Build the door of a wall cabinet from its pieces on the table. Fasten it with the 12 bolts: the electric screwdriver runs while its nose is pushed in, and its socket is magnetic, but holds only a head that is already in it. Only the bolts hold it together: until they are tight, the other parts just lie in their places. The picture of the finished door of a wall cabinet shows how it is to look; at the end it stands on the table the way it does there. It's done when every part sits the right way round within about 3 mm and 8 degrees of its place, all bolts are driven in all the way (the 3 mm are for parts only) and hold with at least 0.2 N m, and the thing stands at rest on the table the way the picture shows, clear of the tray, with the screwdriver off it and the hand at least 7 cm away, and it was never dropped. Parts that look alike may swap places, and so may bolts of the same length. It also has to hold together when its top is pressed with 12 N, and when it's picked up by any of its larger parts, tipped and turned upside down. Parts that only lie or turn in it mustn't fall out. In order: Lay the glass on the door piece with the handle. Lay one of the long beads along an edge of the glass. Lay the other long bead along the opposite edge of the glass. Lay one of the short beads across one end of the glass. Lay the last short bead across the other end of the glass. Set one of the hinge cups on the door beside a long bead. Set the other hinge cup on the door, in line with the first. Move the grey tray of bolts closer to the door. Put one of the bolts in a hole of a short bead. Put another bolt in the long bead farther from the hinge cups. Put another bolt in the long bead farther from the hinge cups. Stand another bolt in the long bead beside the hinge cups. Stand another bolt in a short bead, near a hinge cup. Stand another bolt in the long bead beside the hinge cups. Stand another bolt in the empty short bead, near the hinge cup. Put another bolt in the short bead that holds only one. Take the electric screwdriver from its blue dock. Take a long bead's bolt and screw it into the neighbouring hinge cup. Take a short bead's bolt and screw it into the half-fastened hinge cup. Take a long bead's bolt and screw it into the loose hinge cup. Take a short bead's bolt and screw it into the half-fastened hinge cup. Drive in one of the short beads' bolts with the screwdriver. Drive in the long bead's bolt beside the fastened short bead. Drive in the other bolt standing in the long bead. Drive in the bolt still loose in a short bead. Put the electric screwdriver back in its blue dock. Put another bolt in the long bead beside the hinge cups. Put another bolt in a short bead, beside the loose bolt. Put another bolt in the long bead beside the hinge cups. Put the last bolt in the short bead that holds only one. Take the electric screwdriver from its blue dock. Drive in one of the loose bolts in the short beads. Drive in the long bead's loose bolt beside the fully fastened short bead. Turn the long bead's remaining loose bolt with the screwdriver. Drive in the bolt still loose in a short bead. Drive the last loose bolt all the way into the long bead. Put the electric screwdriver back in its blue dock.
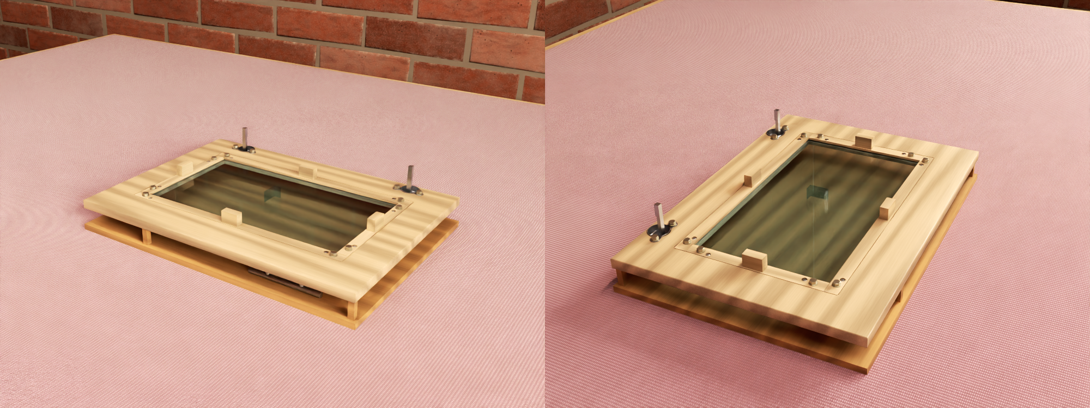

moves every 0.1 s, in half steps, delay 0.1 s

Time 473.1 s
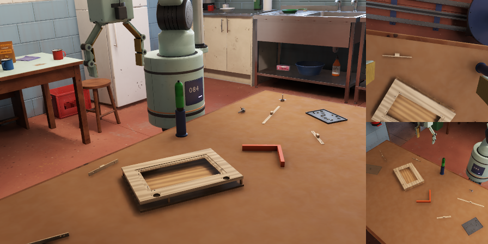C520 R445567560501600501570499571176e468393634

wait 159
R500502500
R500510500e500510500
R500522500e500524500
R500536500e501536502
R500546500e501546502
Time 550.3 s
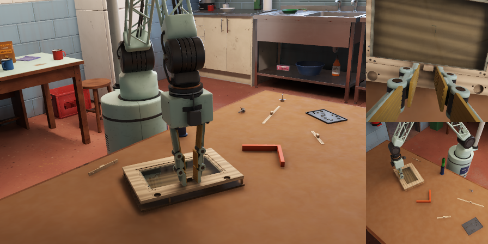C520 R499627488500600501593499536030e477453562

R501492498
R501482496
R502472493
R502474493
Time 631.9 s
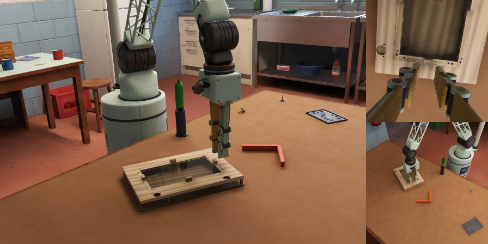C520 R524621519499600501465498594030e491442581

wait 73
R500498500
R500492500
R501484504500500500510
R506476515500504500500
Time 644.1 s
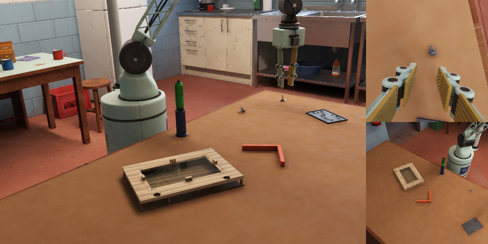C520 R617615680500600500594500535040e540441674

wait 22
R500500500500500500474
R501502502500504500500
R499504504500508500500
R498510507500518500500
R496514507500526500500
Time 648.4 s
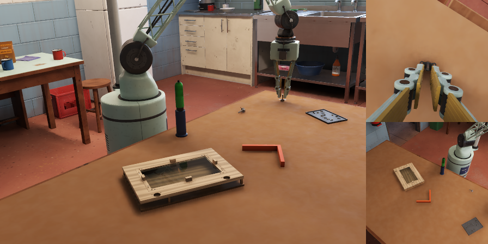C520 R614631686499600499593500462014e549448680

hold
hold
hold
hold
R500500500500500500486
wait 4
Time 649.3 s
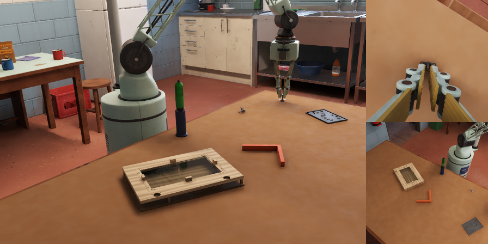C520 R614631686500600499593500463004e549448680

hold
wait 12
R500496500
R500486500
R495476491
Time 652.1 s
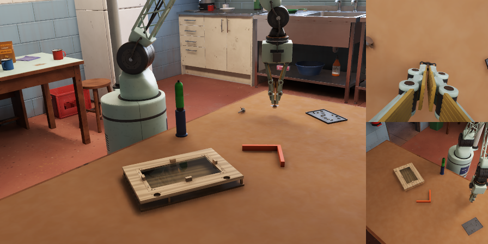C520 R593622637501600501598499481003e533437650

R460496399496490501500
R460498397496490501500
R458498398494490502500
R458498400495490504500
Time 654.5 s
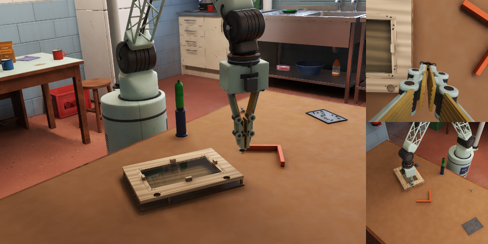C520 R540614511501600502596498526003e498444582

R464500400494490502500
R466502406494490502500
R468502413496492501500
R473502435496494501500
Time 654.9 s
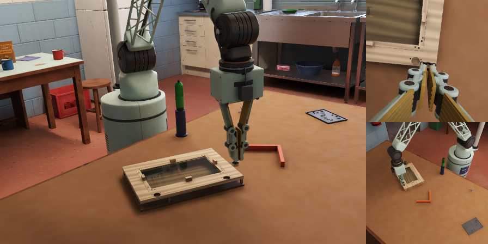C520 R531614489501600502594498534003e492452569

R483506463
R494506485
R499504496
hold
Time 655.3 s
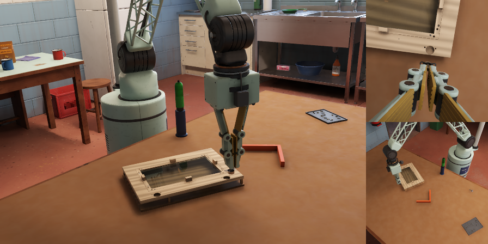C520 R529615483501600501593499535003e491454566

hold
hold
hold
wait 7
R500504506499500504500
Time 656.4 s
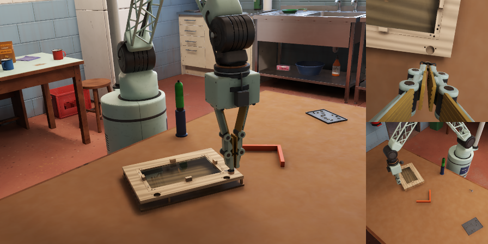C520 R529615484501600500594499535003e491454566

R498510515496500509500
R499516525494500516500
R498518536492500521500
R499520534492500521500
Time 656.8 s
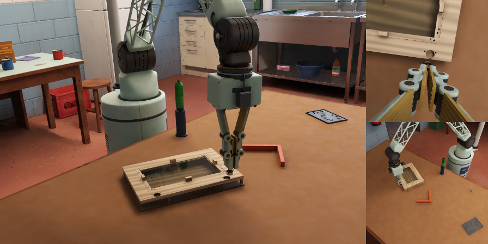C520 R528617487493600498593507535003e496453569

R499518519494500514500
R500516506498500509500
R500514500
R500510500
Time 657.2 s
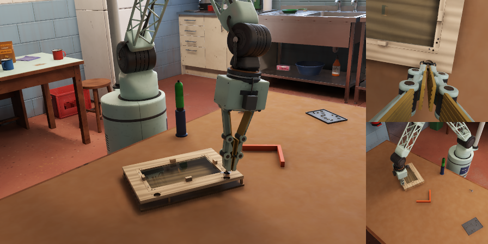C520 R528621491484599494592517535003e500454570

R500508500
hold
R502502499
R502502501
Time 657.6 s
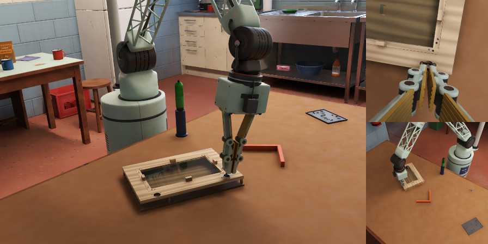C520 R528623491484598494592517535003e501455569

hold
R502502501499500498500
R502502499501500496500
R500502500503500495500
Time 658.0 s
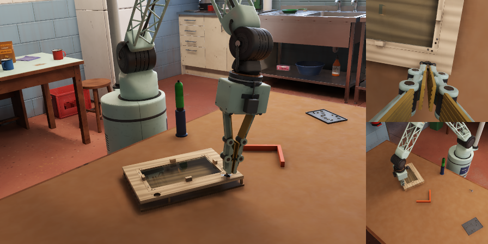C520 R529623491484599494592517535003e501455569

R499502498502500493500
hold
R499502498501500496500
hold
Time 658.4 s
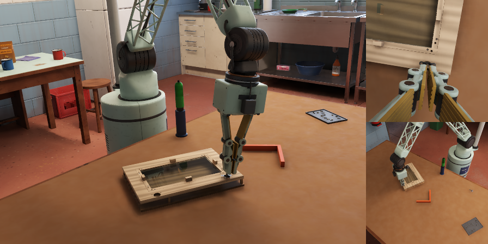C520 R528623491488599496593513535003e499455569

R499502498501500498500
hold
hold
hold
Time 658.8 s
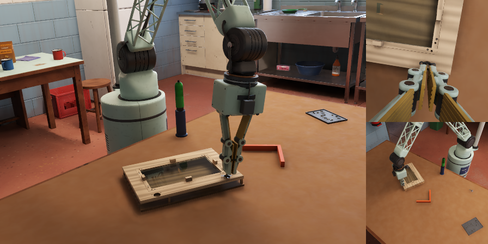C520 R528623491489599497593512535003e499455568

hold
hold
R500502500499500498500
R499502498501500496500
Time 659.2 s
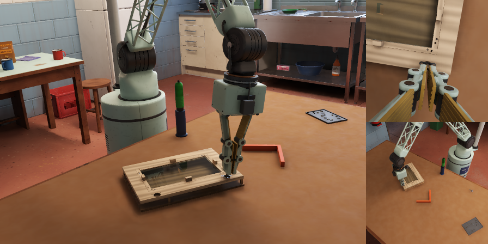C520 R528623491489599497593512535003e499455568

R499502498502500493500
R499502496502500491500
R497502497502500491500
R496502499502500491500
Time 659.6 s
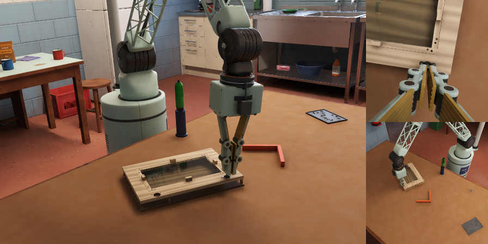C520 R528623491493600498593508536003e496455567

R496504499504500493500
R496504499504500493500
R498506499
R498504499501500496500
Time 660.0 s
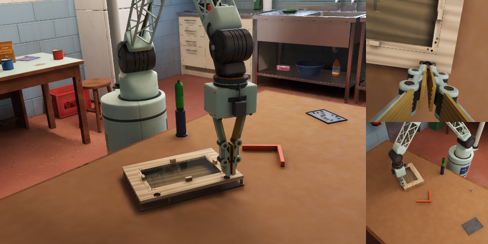C520 R527624490499600500593501536003e493454566

hold
hold
hold
hold
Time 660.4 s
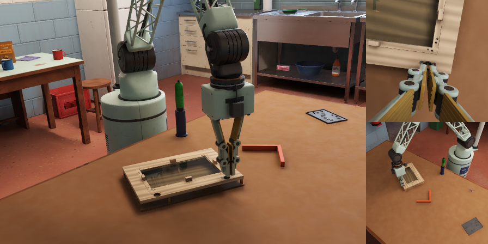C520 R527624490501600501593499536003e492454566

hold
hold
R500502500500500500514
R500502500500500500508
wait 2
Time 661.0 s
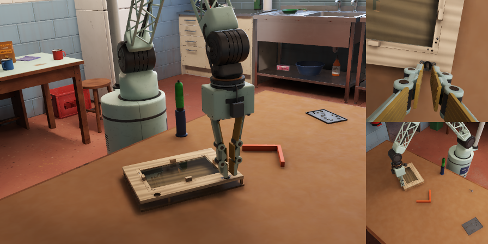C520 R527624490501600501593499536019e492455566

hold
hold
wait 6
R500494500
R499486498
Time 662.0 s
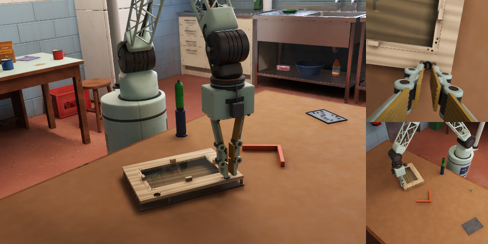C520 R527624490501600501593499536014e492454566

R501476496
R504470491
R506466484
R507470481
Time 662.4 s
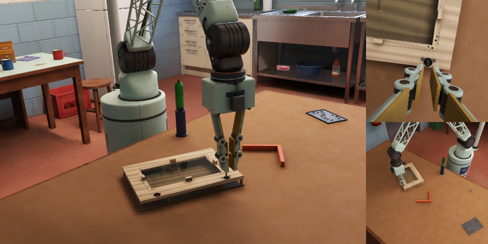C520 R527619489501600500593499536014e491453567

R506480486
R504488491
R501496496
hold
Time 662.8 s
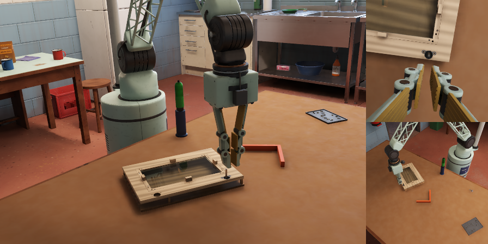C520 R528615486501600501593499536014e491452568

hold
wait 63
R500496500
R501490502
R500480508500500500526
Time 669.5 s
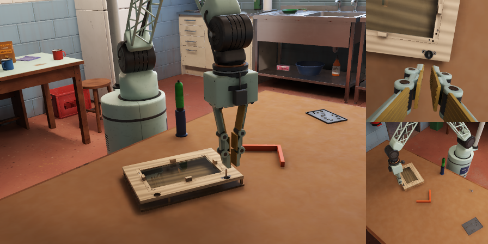C520 R528615486501600501593499536014e491452568

R502472522500502500500
R507472540500506500500
R512482563500510500500
R517494580501512502500
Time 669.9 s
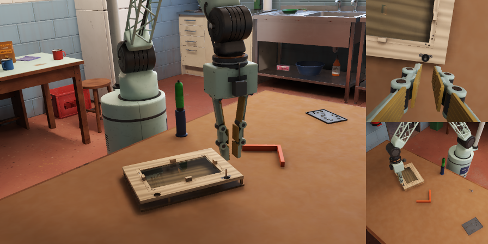C520 R529609491501600500594499534029e490448573

R518502589502512501500
R516506589502512499500
R514504592502512499500
R517502593504512499500
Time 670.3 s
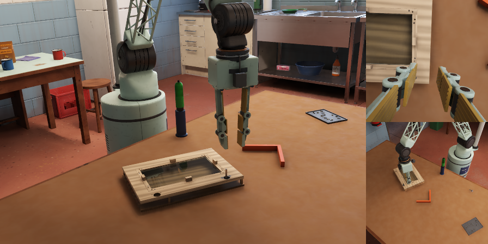C520 R532609509501600499597500525040e492441584

R516500591504512501500
R512500590504512501500
R513500594504512499500
R515502596504514499500
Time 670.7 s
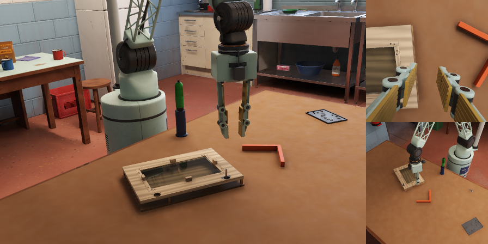C520 R536610529500600499599500516040e493435595

R519502594504514499500
R520504596504512501500
R520504596504512501500
R519502594504512499500
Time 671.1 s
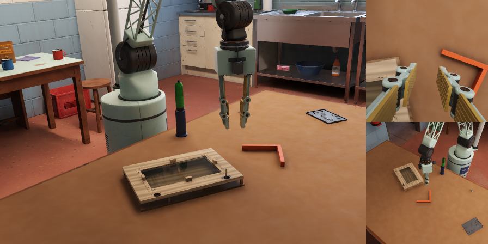C520 R539610549500600499600500506040e495431606

R519500592504512499500
R519500592504512499500
R523502591504512499500
R521502592506512498500
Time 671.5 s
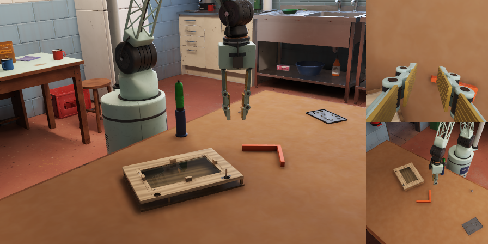C520 R544611572500600498600500495040e498427620

R521500594506514498500
R519500594506514498500
R518500597504512499500
R517498595504512499500
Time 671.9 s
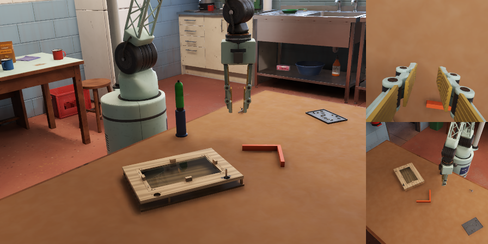C520 R548611589500600498599500486040e499425628

R517500593506512498500
R516502591506512498500
R517504593506512498500
R515506596506514498500
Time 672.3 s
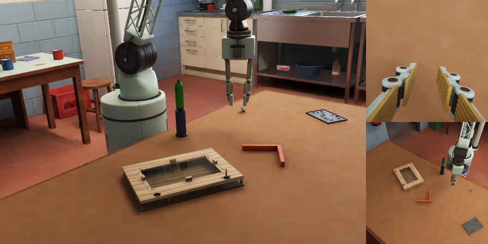C520 R551611609500600497597500477040e501423639

R515506594506514498500
R514502592506512498500
R516502591506512500500
R520506588506512500500
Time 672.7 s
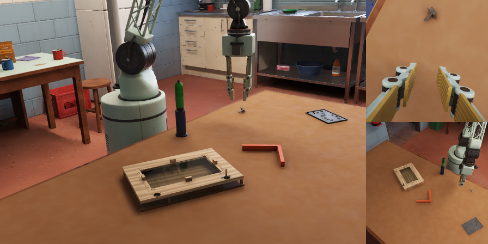C520 R554612632500600497594499466040e503422652

R520510582506510500500
R515512566508508498500
R510512541
R507510517506502498500
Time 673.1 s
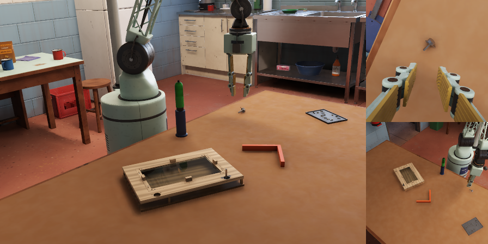C520 R557613647499600497592499460040e507423658

hold
R502502499
hold
hold
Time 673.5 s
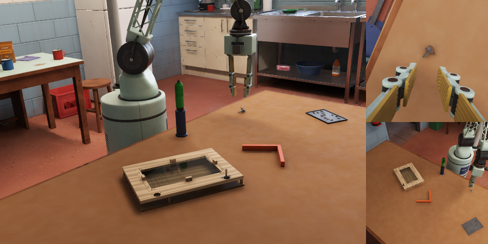C520 R558615649500600499591500459040e508423658

hold
hold
hold
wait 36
R500494500
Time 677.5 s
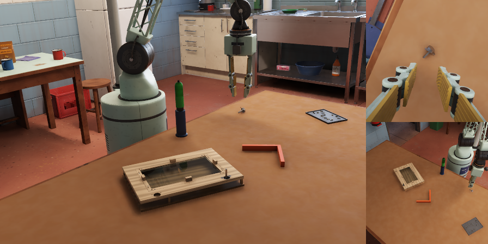C520 R558615649500600499591500459040e508423657

R500486500
R496472495
R490458488
R476448476
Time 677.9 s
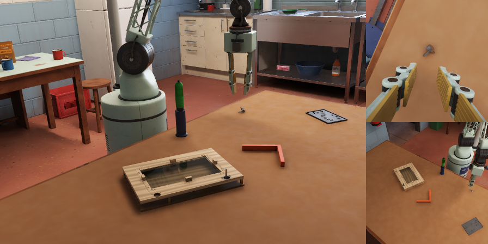C520 R558610648500600499591499459040e505422658

R462450463
R452450451
R448446444
R445442441
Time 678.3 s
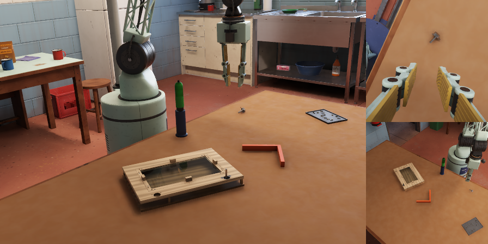C520 R548597638502600501591499459040e483415656

R443444442
R441448442
R439452441
R445456447
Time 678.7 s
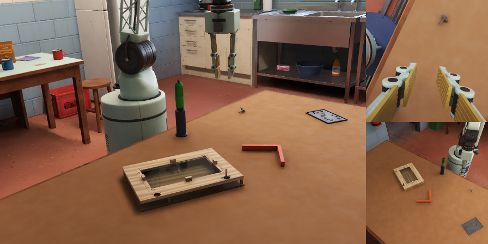C520 R535586626503600502591498459040e463412659

R466474470
hold
hold
R502502499
